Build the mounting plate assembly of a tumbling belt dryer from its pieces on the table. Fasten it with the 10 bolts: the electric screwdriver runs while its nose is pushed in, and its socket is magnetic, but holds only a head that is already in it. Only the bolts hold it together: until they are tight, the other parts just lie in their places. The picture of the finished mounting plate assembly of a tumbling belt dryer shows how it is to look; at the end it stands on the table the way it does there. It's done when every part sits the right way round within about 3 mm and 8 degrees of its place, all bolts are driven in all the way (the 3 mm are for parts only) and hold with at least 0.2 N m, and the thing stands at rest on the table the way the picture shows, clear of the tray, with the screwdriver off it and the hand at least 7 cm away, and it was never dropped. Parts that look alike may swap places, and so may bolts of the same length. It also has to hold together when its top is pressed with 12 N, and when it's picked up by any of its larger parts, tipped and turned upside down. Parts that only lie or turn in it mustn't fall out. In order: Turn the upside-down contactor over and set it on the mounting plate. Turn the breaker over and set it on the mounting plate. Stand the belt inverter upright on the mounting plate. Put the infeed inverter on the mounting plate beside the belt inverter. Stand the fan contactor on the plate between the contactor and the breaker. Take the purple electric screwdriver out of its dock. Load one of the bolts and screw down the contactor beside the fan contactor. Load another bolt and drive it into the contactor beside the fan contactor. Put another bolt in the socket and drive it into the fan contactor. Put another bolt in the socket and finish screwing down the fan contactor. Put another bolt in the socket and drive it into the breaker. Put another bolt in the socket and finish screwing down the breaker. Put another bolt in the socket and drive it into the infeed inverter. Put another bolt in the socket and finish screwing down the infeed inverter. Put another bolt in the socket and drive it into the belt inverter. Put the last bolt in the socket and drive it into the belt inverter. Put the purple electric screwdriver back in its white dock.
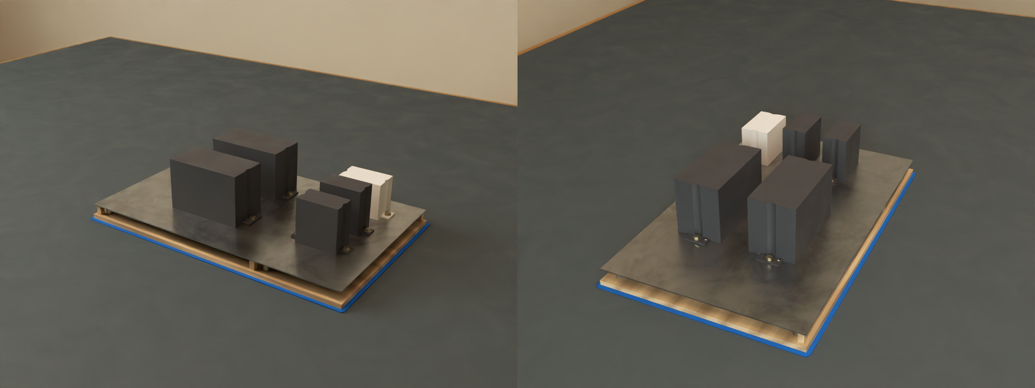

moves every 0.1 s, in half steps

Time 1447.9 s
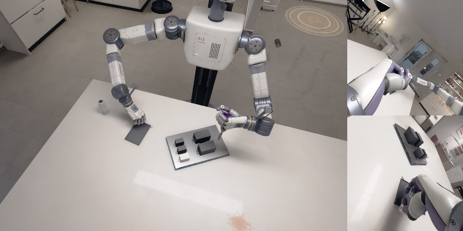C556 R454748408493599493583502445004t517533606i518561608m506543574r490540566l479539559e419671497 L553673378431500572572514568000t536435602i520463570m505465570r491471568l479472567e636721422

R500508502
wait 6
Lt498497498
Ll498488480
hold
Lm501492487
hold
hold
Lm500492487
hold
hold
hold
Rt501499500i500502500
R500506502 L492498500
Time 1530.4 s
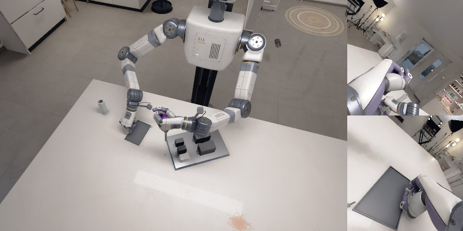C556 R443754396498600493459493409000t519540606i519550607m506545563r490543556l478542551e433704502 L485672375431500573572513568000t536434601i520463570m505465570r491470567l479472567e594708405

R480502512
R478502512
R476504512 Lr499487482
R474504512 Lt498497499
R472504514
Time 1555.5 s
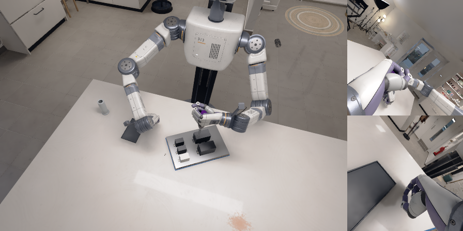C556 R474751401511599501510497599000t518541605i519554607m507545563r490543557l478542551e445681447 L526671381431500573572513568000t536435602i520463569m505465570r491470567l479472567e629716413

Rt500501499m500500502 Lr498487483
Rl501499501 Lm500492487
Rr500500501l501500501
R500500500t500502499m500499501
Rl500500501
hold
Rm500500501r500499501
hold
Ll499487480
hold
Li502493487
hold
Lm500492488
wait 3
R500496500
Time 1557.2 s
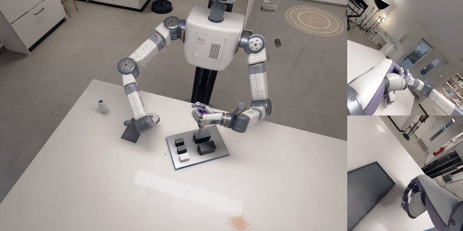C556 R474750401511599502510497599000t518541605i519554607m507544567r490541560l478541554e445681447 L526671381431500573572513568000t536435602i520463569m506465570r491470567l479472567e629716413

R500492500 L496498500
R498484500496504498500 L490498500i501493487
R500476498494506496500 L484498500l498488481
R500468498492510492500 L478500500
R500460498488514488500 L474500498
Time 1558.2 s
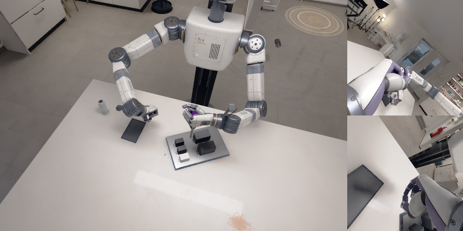C556 R475731399527593476535513593000t518541605i519554607m507544567r490541560l478541554e433675460 L516671380431500573572513568000t536435602i520463569m506465570r491470567l479472567e621715410

R504448498480524480500 L474498498
R504448498480524480500 L474498498
R504448498480524480500 L472498498
R502450498480524480500 L472498498
R504450498478524480500e477488554 L474500496
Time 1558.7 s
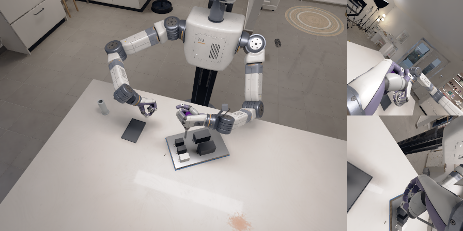C556 R476718398534582454557521580000t518541605i519554607m507544567r490541560l478541554e426674473 L509671379431500573572513568000t536435602i520463569m506465570r491470567l479472567e615714409

R506450498478524480500 L474500496t498496498
R506452500478524480500 L474500494
R504458498480524480500 L472498496
R506460492480524480500 L472496496
R512466484480524480500 L474498498
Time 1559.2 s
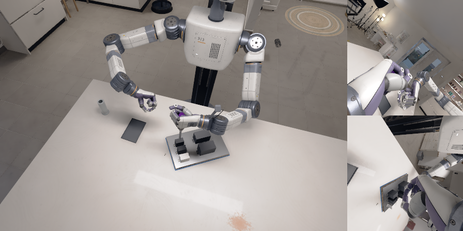C556 R478706395534566433576522561000t518541605i519554607m507544567r490541560l478541554e421672486 L502671378431500573572513568000t536435602i520463569m506465570r491470567l479472567e609713407

R516478480478524482500 L474500496
R520492476478524480500 L474498496
R520506474478524480500 L474498496
R520520476478524480500 L474500498
R520530478478524480500 L474500498
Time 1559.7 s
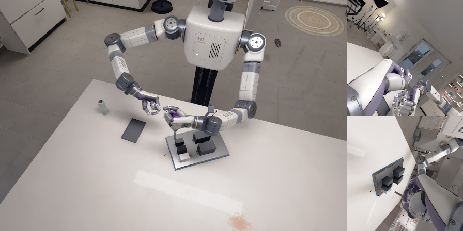C556 R482705388528547416590517539000t518541605i519554607m507544567r490541560l478541554e421676493 L495672377431500573572513568000t536435602i520463569m506465570r491470567l479472567e604711407

R518540482480524480500e504528522 L474498498
R514548484478524482500 L474498496
R512550486478524482500 L472500496r498487483l499487480
R510550488480522482500 L472500496
R510546492484520484500 L474498496i501493487
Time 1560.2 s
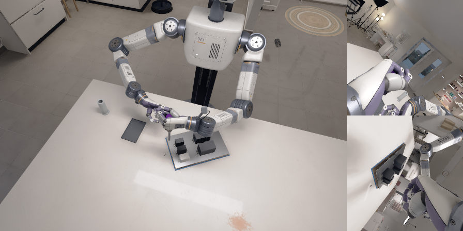C556 R485717384516528405598506518000t518541605i519554607m507544567r490541560l478541554e423686498 L488672376432500573572513568000t536435602i520463569m506465570r491470567l479472567e597709406

R508538494486518488500e530568522 L476498496
R506528494488514492500 L480498498
R504520496492510494500 L486500500
R502512498494506496500e518534510 L492498500
hold
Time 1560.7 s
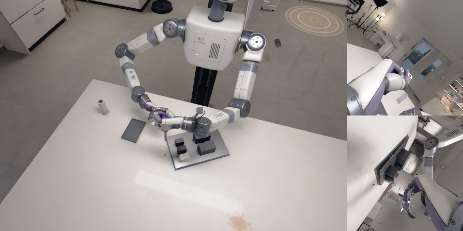C556 R486722383508519402600501508000t518541605i519554607m507544567r490541560l478541554e429699502 L484672375431500573572513568000t536435602i520463569m506465570r491470567l479472567e593708405

hold
hold
hold
L500500500l498488481
hold
hold
hold
Lt498496497
Lr499487483
hold
Lm499492487
hold
hold
hold
Lt498497499
hold
Lm500492487
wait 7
Rt501502500
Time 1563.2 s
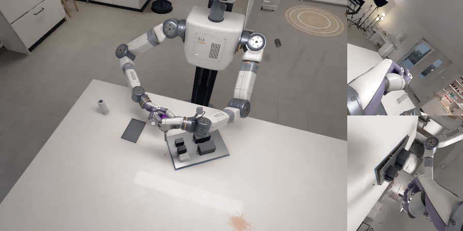C556 R486722383508519402600501508000t518541605i519554607m507544567r490541560l478541554e430700503 L484672375431500573572513568000t536435602i520463569m505465570r491470567l479472567e593708405

hold
Ll499487480
hold
hold
hold
hold
hold
hold
Lm500492487
Ll498488481
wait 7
Lr498487482
Rt500502499
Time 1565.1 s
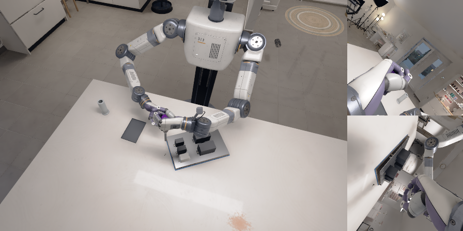C556 R486722383508519402600501508000t518541606i519554607m507544567r490541560l478541554e430700503 L484672375431500573572513568000t536435602i520463569m505465570r491470567l479472567e593708405

hold
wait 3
Lt498497498
R502500500500498500500
R504500496500496500500
R508500492500490500500e512518488
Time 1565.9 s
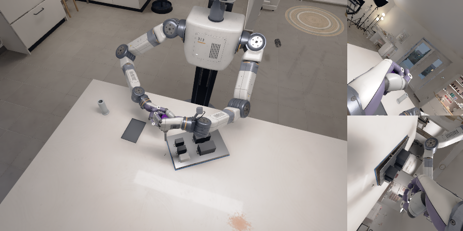C556 R486722382510519402599501510000t518542606i519554607m507544567r490541560l478541554e430700502 L484672375431500573572513568000t536435602i520463569m505465570r491470567l479472567e593708405

R512502488502484500500e518528482
R516504484502478500500
R518502480502474500500e525530460
R522502478502472498500
R522502476502472498500 Lr499487483l499487480
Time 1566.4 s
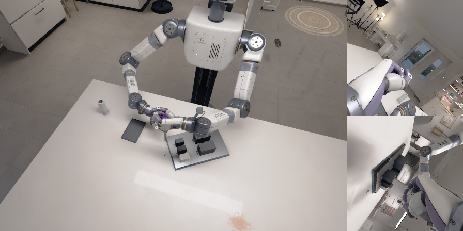C556 R492723378530520407595500531000t518542606i519554607m507544567r490541560l478541554e436708494 L484672375431500573572513568000t536435601i520463569m505465570r491470567l479472567e593708405

R522500476502472500500
R520500480502474500500
R518500484500478500500
R512500488500484500500
R506500494502490500500i500499500
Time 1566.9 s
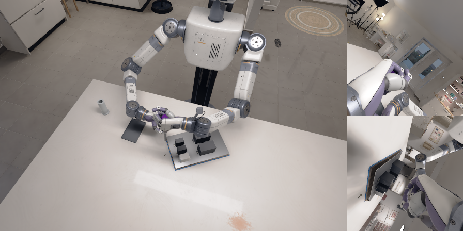C556 R497723374547521414587499548000t518542606i519554607m507544567r490541560l478541554e440709482 L484672375431500573572513568000t536435601i520463569m505465570r491470567l479472567e593708405

R502500498
R502500500500500500500i500498499
Ll498488481
hold
Rt500502498
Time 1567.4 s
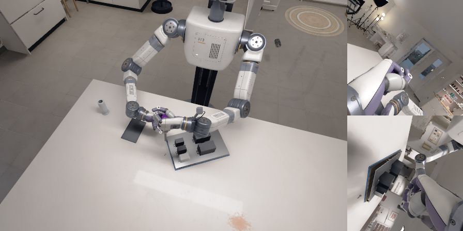C556 R497723373548521415587499549000t518542606i519554607m507544567r490541560l478541554e440709481 L484672375431500573572513568000t536435601i520463569m505465570r491470567l479472567e593708405

hold
hold
Lr498487483
hold
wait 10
R500502498
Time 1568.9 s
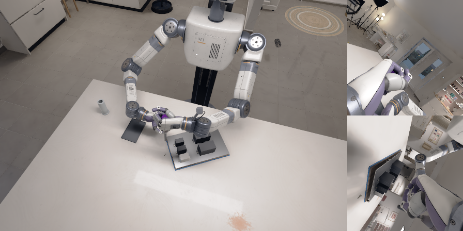C556 R497723373548521415587499549000t518541605i519554607m507544567r490541560l478541554e440709481 L484672375431500573572513568000t536435601i520463569m505465570r491470567l479472567e593708405

R500504494
R500508486 Lm500492488
R500512480500500502500 Ll499487480
R500514478
R500514476502500502500
